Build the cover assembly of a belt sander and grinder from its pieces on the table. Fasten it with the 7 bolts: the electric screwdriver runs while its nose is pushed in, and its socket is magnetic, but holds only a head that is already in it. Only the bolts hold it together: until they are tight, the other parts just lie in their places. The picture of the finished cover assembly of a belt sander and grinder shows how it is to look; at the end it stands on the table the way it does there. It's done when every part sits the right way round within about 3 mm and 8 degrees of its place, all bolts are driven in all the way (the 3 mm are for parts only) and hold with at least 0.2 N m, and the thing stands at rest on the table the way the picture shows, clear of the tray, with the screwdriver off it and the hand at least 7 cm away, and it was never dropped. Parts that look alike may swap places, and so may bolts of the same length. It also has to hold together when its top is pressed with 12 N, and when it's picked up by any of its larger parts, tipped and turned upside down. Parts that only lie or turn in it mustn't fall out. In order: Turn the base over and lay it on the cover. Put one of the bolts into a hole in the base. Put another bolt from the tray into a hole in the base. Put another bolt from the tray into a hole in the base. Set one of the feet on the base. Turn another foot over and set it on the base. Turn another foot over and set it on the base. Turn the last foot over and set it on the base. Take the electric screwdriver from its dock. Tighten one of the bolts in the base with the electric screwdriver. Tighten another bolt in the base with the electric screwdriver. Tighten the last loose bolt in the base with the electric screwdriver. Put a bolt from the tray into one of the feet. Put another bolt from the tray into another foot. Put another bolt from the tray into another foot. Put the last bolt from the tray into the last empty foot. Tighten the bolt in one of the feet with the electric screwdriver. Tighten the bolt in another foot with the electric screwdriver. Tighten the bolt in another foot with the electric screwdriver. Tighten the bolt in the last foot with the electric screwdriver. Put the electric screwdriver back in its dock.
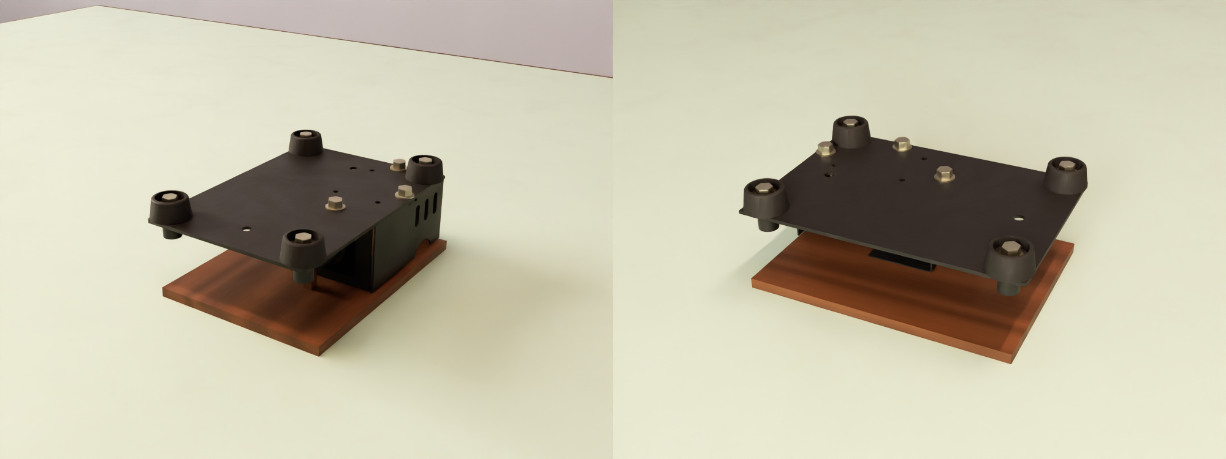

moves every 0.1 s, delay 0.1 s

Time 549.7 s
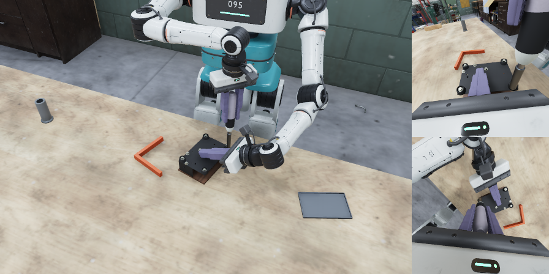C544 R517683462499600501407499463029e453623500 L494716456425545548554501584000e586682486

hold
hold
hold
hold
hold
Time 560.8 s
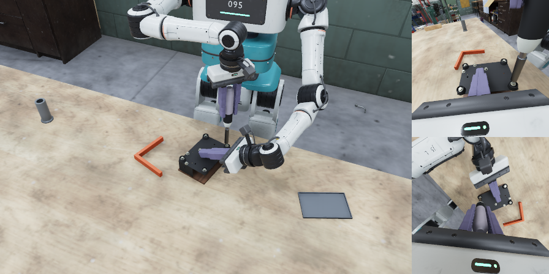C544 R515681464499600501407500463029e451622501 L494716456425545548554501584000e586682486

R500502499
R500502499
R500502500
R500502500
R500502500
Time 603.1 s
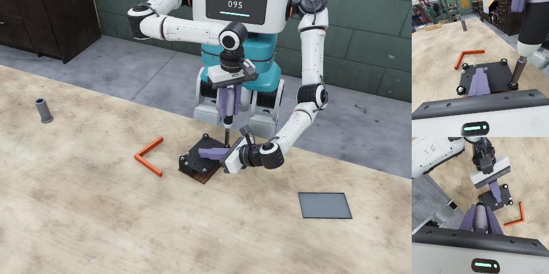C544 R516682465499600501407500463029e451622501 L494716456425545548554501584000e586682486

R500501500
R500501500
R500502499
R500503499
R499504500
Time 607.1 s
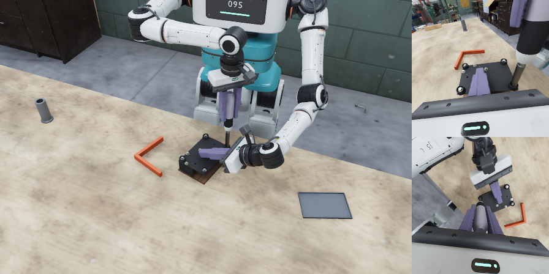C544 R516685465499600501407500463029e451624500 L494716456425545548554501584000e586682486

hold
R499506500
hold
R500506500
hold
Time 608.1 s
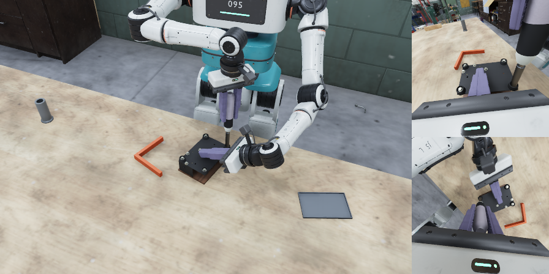C544 R516685465499600501407500463029e451624500 L494716456425545548554501584000e586682486

hold
hold
hold
hold
hold
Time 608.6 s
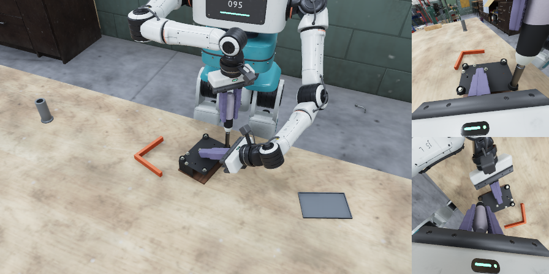C544 R516686465499600501408500462029e451624500 L494716456425545548554501584000e586682486

hold
hold
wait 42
R499501500
R499495500
R499489500
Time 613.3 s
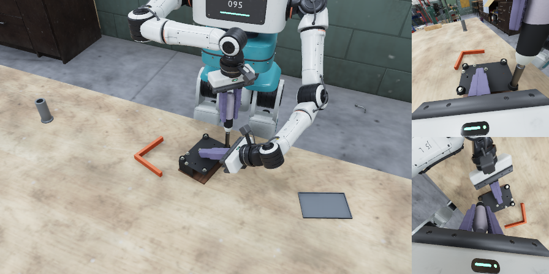C544 R516685465499600501407500463029e451624500 L494716456425545548554501584000e586682486

R498483500
R487483504500504500500
R471491508500510500500
R457495512501515500500
R451496514501517500500
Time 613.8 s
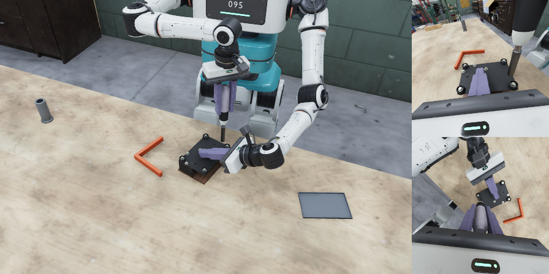C544 R510679467499600500405499470029e445621503 L494716456425545548554501584000e586682486

R450496515500517500500
R451496515500517500500
R450496515501517500500
R449496515501517501500
R449496516501518501500
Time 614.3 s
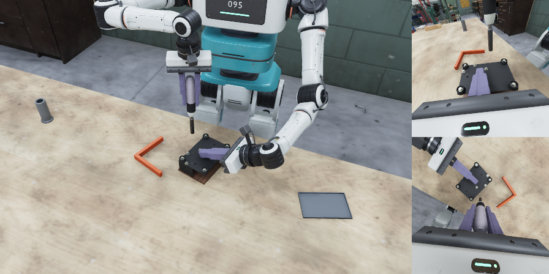C544 R483677475500600500400500501029e421621516 L494716456425545548554501584000e586682486

R451496516501518500500
R451496515501517500500
R451495514500517501500
R451495513500517501500
R450496514501517500500
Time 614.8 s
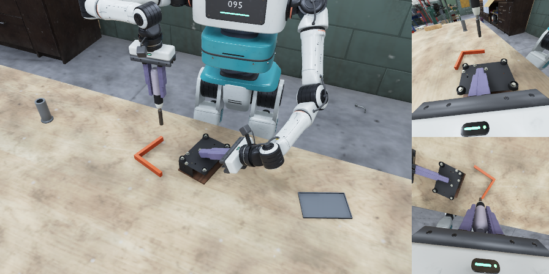C544 R456675484500600500406500534029e405622536 L494716456425545548554501584000e586682486

R451497514501517500500
R452497513500518500500
R451497513500518501500
R450497515500517501500e492498534
R451497515500517500500
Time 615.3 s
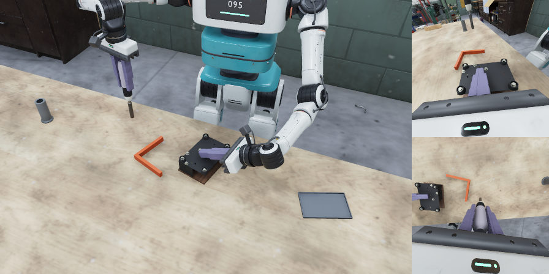C544 R429673491501600500422500563029e396623556 L494716456425545548554501584000e586682486

R451496514500517500500
R450496513501517501500
R450497513501517501500
R450497513500517500500
R449496514500518501500
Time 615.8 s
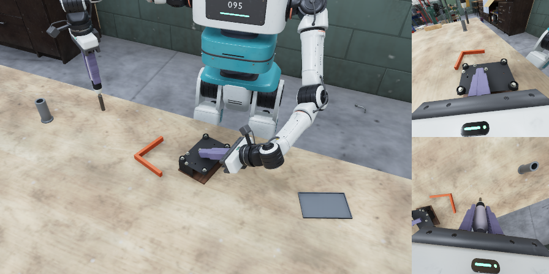C544 R402671499501600501446500584029e394623571 L494716456425545548554501584000e586682486

R450496515500518501500
R451496516500517501500e500497511
R451496516500517501500
R452495514500517501500
R452496513500517500500
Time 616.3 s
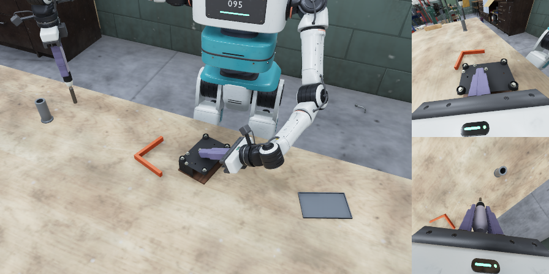C544 R378670507501600500474500597029e394623577 L494716456425545548554501584000e586681486

R450496513500517501500
R452496512501517501500
R456496511501516501500
R468500508500511501500
R482506504500506502500
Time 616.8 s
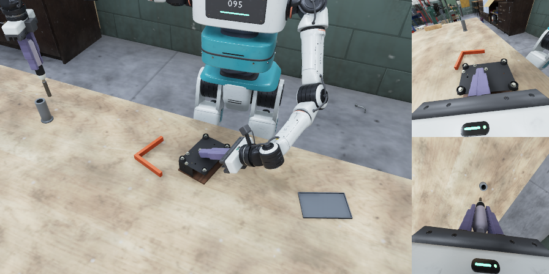C544 R349668516502600500509499600029e394621571 L494716456425545548554501584000e586681486

R493507500
R498503499
R500500499500500500500
hold
hold
hold
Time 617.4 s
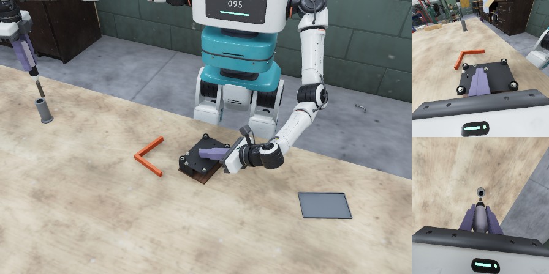C544 R345670517501600500515500599029e394622570 L494716456425545548554501584000e586681486

hold
hold
hold
hold
hold
hold
R500499499
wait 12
R499500500 L502507501
R492503501 L502500501
R486507502 L502491501499500497540
R486514502 L502481500500500499540
R490521502500500500500 L504474499500500500540
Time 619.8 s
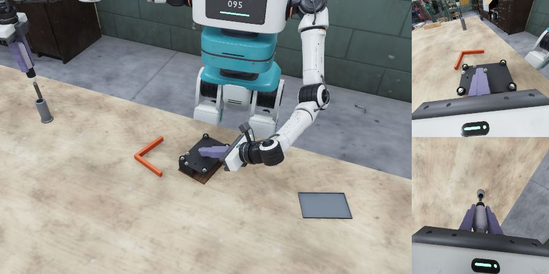C544 R341673518501600500515500599029e394622567 L494714457426547548554500584000e587681486

R495527501 L509468496500500500540
R499530501 L514462494500500500540
R501532501 L517456492500501500525
R501531501 L519454492e508487489
R500525500 L519455492
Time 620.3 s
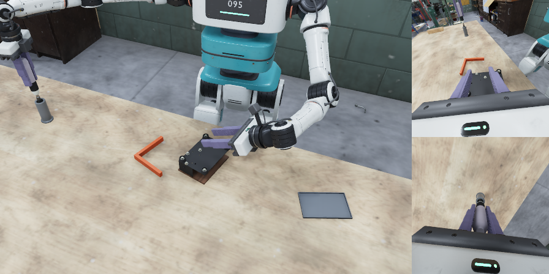C544 R339689518501600500514499599029e394626567 L501693454426547548554500584050e593677482

R500519500 L517460493
R501513499 L513469494
R500510500500500500523 L509480496
R500505499 L504491499
hold
